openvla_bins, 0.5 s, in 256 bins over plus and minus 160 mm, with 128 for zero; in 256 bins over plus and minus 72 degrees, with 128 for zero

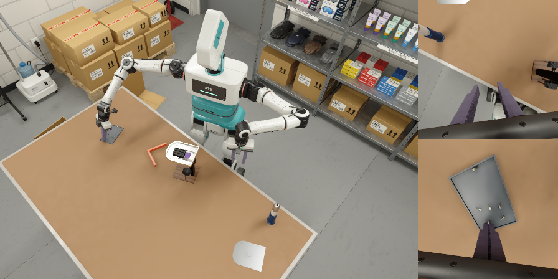R -695 -8 2026, -22 72 66, 62 62 -48, 2. L 154 112 1635, -1 62 79, -99 -10 7, 45. Base. Camera 1615, 0 -61 -79

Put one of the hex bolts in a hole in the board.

157 118 95 128 139 129 0 64 106 144 131 101 109 0 128 128 128
